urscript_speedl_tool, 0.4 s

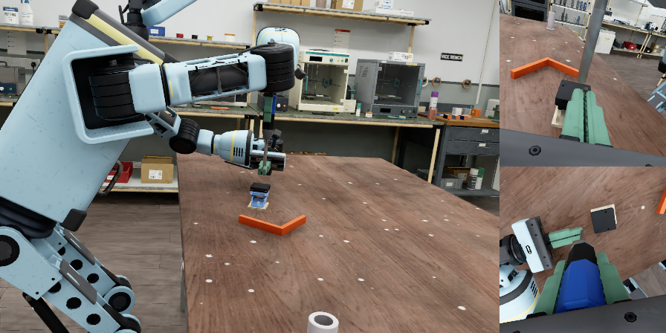R 67 165 1322, 0 100 0, -19 0 -98, 33. L 64 331 1335, -19 13 -97, -98 0 19, 2. Base. Camera 422, 2 23 97, 100 -7 0

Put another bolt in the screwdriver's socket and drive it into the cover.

speedl(in_tool([-0.015, -0.007, 0.008, 0.00, 0.00, 0.00]), a=5) # right
rq_move(253) # right
speedl(in_tool([0.000, 0.000, 0.000, 0.00, 0.00, 0.00]), a=5) # left
rq_move(255) # left
set_base([0.000, 0.000, 0.000])
